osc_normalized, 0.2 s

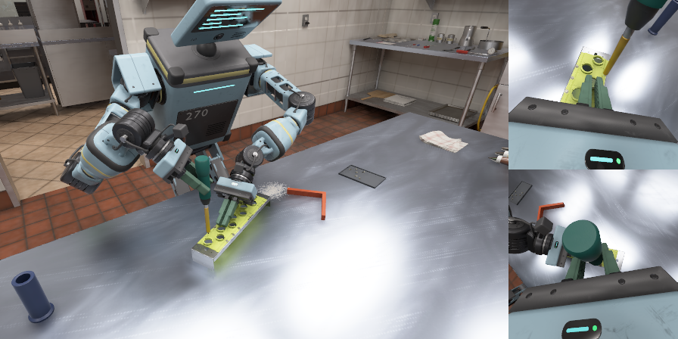R 568 -264 199, 46 55 -70, 77 -64 0, 29. L 567 -222 64, 43 -74 -52, -87 -50 0, 7. Base. Camera 1145 -542 601, -70 52 -49, 60 80 0

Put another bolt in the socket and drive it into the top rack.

[0.005, 0.000, -0.003, 0.000, 0.000, 0.000, 1.00, 0.000, 0.000, 0.000, 0.000, 0.000, 0.000, 0.84, 0.000, 0.000, 0.000]
